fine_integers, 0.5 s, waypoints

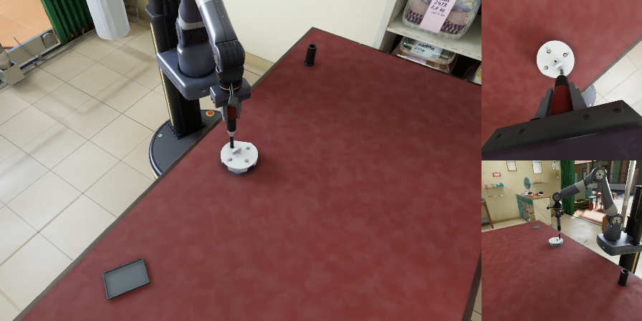R 510 -111 188, 0 0 -100, -17 -99 0, 31. Base. Camera 1190 -524 966, -52 34 -78, 55 84 0
51024,-11127,18843,-31265,2697,63,3092,0,0,0

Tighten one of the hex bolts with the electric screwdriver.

51045,-11114,18448,-31327,2698,74,0,-4,6,-1
